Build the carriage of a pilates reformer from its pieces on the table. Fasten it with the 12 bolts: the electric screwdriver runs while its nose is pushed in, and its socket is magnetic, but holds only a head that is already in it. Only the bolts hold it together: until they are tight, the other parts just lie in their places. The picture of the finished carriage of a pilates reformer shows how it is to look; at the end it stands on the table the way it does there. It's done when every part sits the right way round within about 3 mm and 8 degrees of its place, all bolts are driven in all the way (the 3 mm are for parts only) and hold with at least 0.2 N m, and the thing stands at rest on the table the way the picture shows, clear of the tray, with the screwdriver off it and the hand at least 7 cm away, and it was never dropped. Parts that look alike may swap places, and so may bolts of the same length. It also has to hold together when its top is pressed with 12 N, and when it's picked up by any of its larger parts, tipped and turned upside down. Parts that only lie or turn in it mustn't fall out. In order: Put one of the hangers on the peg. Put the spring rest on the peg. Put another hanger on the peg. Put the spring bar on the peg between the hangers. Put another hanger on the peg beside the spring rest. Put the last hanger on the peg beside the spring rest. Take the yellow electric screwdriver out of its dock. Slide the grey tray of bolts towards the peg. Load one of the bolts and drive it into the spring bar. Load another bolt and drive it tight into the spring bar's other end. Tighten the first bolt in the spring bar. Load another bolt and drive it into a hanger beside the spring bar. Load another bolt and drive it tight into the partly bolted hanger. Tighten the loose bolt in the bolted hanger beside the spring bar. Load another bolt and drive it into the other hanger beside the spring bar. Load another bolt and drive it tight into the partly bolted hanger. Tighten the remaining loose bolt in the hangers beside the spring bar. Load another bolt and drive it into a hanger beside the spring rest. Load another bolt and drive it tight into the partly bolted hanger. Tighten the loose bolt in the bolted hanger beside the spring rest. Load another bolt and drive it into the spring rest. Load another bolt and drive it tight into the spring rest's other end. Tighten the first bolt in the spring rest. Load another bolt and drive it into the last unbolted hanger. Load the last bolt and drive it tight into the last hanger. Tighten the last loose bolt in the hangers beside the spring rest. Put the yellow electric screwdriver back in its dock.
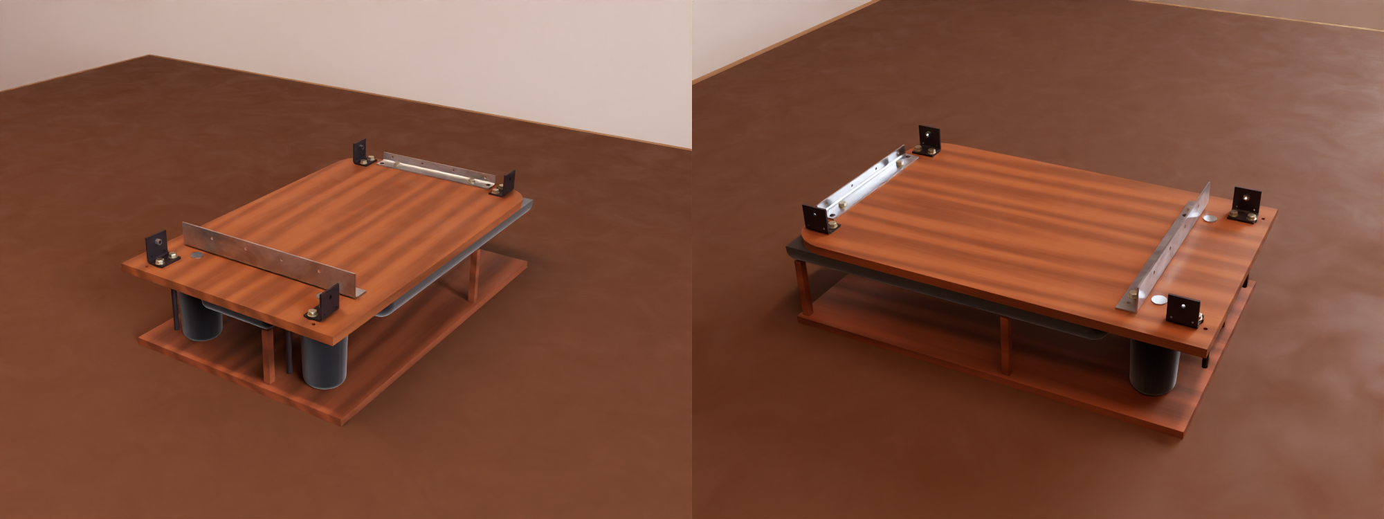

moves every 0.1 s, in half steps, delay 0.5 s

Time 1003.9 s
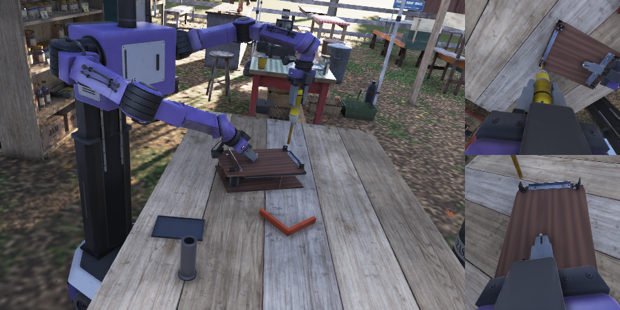C526 R537650550566566534545501411001e447579476 L572601576500600497412499453034e519546642

hold
hold
hold
hold
hold
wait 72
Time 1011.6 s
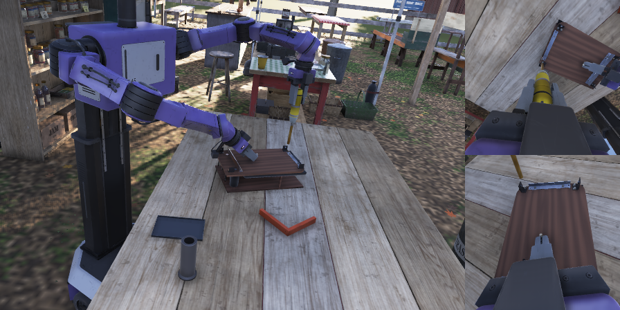C526 R537650550566566534545501411001e447579476 L572601576500600497412499453034e519547642

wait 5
L498498497498500504500
L490502487494500512500
L482504476488500521500
L475506466484500532500
L470504460480500537500
L470504460479500538500
L470504460479500538500
L468504461479500538500
L470506463482500536500e511526474
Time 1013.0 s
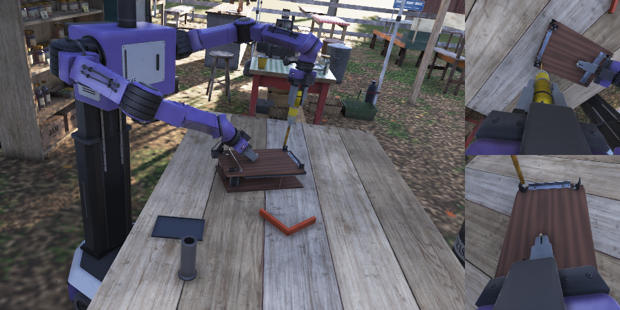C526 R537650550566566534545501411001e447579476 L570602574491599493412489454034e519547640

Re497510500 L471516472486500525500
L476522478494500515500
L480524487
L487518492
L489514496
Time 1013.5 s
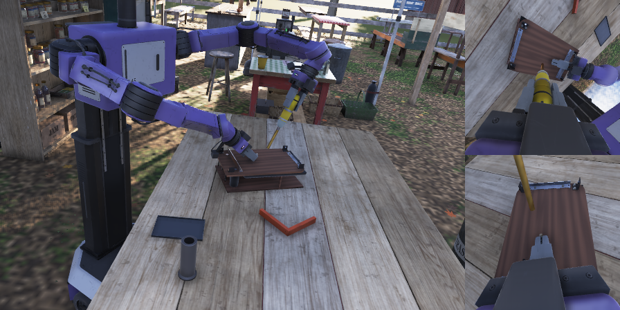C526 R537650550566566534545501411001e447579476 L563603565462590478421456458034e522549634

L493510498
hold
L497502500498500501500
hold
hold
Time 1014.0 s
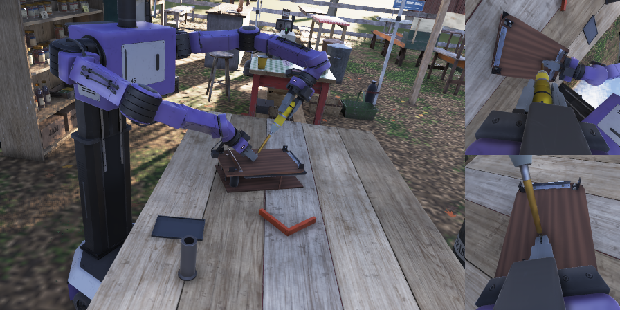C526 R537650550566566534545501411001e446580476 L558608561455585474425448460034e523554632

hold
hold
hold
hold
hold
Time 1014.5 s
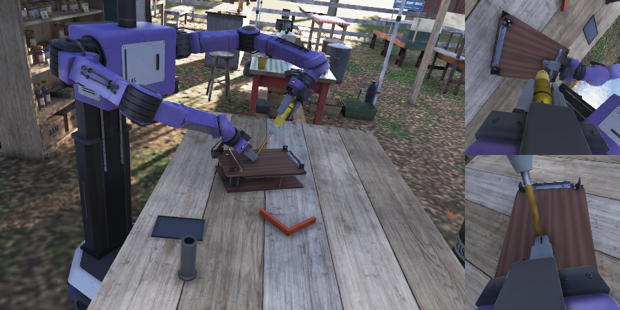C526 R537650550566567534545501411001e446580476 L558609561455585474425448460034e523554632

hold
hold
hold
hold
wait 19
R500500500
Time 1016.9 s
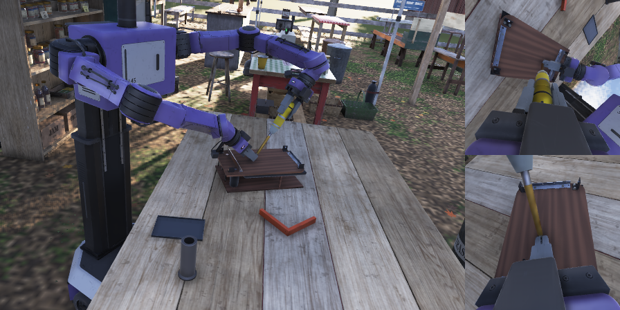C526 R537650550566567534545501411001e446580476 L558608561455585474425448460034e523554632

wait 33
L498500497
L498498494
L498498491
hold
L496502495
L496506498
L493510498
L495510496
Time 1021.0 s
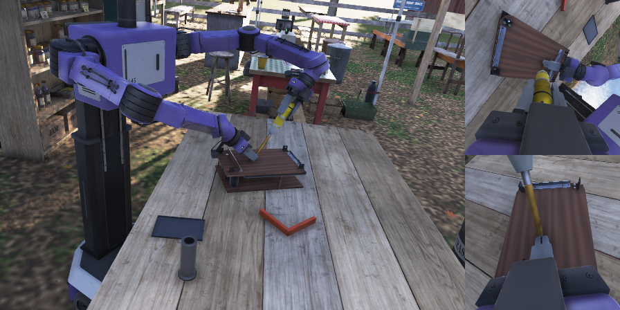C526 R537650550566567534545501411001e446580476 L558608561454585474425447460034e523554632

L495510496
hold
R500498500 L499502498
R500496500 L502496499
R503494500
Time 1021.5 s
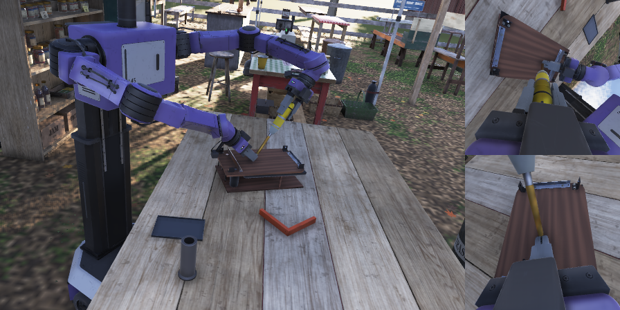C526 R537650550566567534545501411001e446579476 L558609560454585474425448460034e523554631

R503494500
hold
hold
hold
hold
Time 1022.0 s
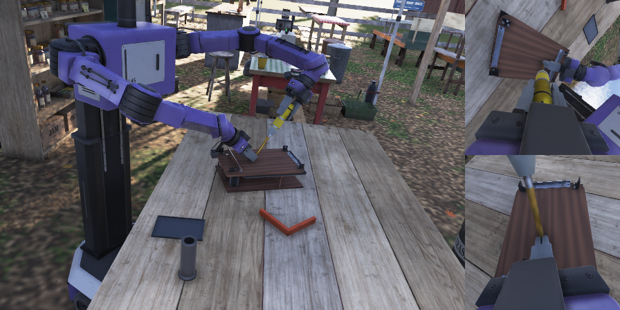C526 R536650550566567534545501411001e446579475 L557609560454585474425447460034e523554631

hold
hold
hold
hold
hold
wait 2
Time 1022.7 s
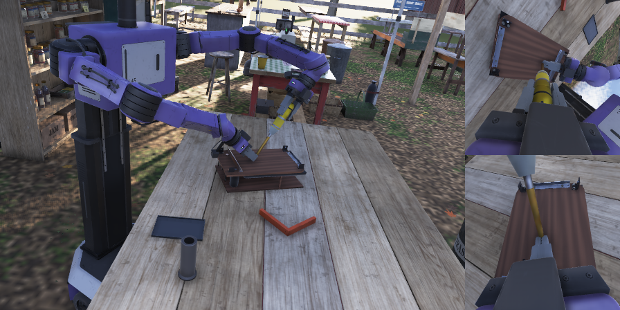C526 R537650550566567534545501411001e447579475 L558609560454585474425447460034e523554631

hold
hold
hold
hold
hold
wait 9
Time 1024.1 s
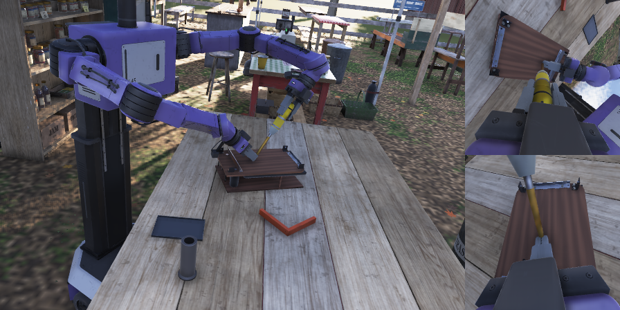C526 R537650550566567534545501411001e447579475 L558609560454585474425447460034e523554631

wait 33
R500498503502500499514
R500498503502500499512
L497498500
R499500498
R499500498 L500494500
L503490500
L508484501
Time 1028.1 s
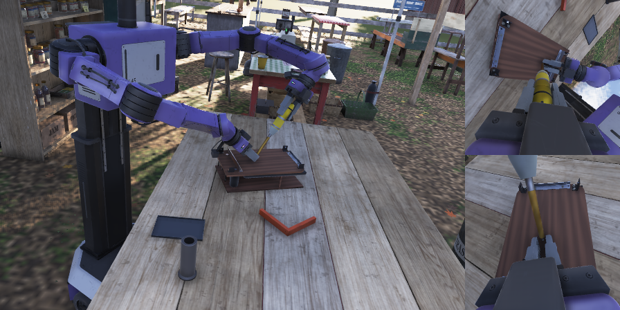C526 R537649550566567534545501411015e447579476 L557609560454585474425447460034e523554631

L515472506
L521466512500500497500
L523466520506500488500
L520472527512500479500
R499502498 L517480532516500471500
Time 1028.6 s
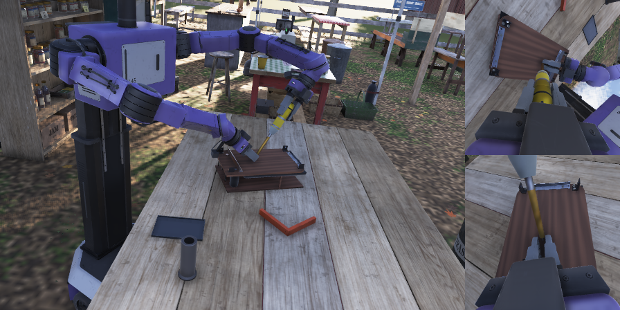C526 R537650550566566534545501411013e446579475 L558609560454585474425447460034e523554632

R497504500 L516486535516500465500
L516488535518500464500
L518486537518500464500
R500502500 L519486536518500464500
L518488534519500466500e489494528
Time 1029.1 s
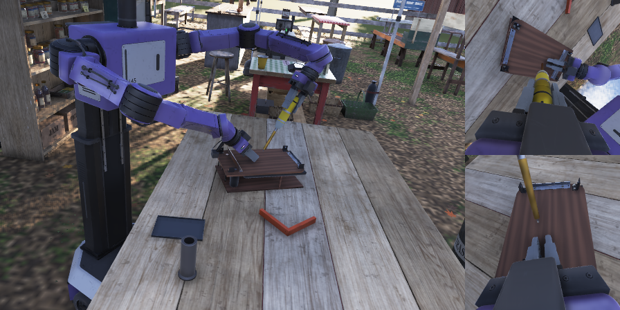C526 R537650550566566534545501411013e446579475 L562603564462590478421456458034e523551632

L512502526515500474500
L509516518510500483500
L504528509504500492500
L502530506502500496500
L501526504
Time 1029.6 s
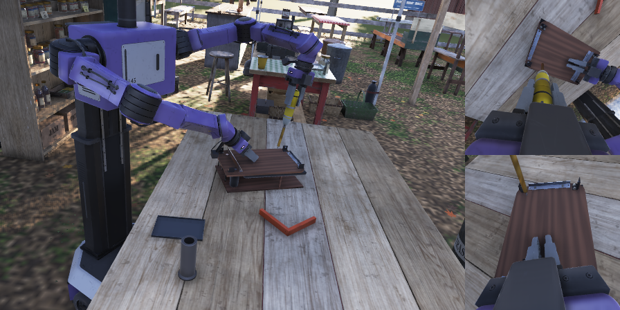C526 R537650550567566534545501411013e446580475 L566601572489599491412486454034e519546639

L501516502
L501508502
hold
hold
hold
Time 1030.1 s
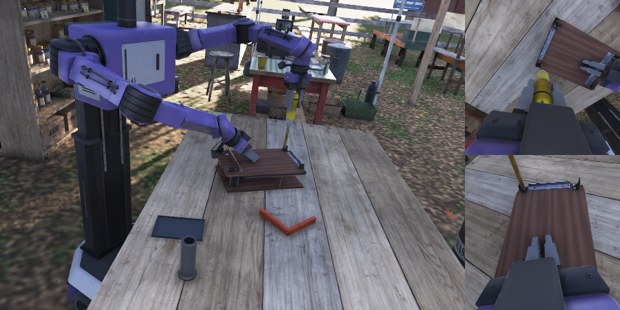C526 R537650550567566534545501411013e446580475 L568606575500600497412499453034e518548643

hold
hold
hold
hold
hold
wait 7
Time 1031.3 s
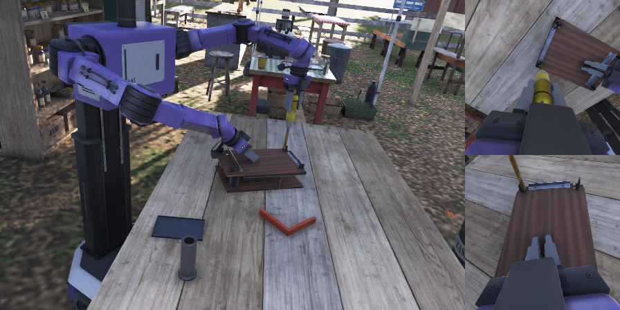C526 R537650550567566534545501411013e446580476 L568607575500600497412499453034e519548643

hold
hold
hold
hold
hold
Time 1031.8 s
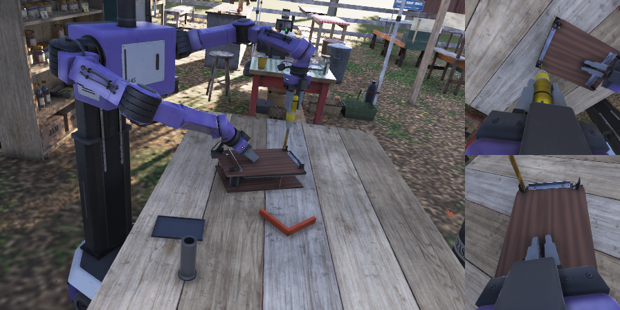C526 R537650550567566534545501411013e446580476 L568607575500600497412499453034e519548643

hold
hold
hold
hold
hold
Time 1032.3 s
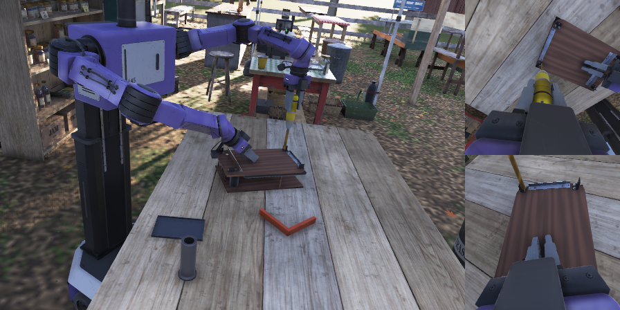C526 R537650550567566534545501411013e446580476 L568607575500600497412499453034e519548643

hold
hold
hold
hold
hold
